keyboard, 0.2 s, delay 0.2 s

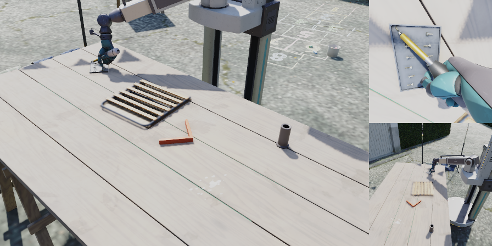R -426 819 1741, -31 54 -78, 49 80 35, 0, tips 36 66 101, 19 31 75, 6 29 74, -9 25 73, -21 29 74. Base. Camera 853, 1 56 83, 100 -1 0

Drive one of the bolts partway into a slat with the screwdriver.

> a1 f1
